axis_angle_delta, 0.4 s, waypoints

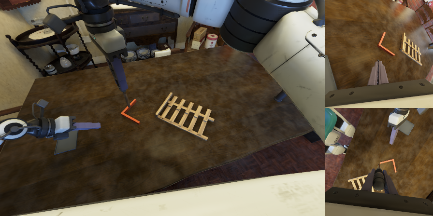R 478 89 331, 0 0 -100, 87 50 0, 29. L 463 261 101, 38 -55 -74, -11 -83 55, 2. Base. Head -7 53. Camera 144 -9 610, 60 -8 -80, -13 -99 0

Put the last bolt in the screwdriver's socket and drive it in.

right position: 0.0 0.0 0.1; gripper: 0.0
left position: 0.6 -7.0 1.5; rotation: -0.12 -0.86 -0.50 28.9; gripper: 0.0
base: 0.0 0.0 0.0
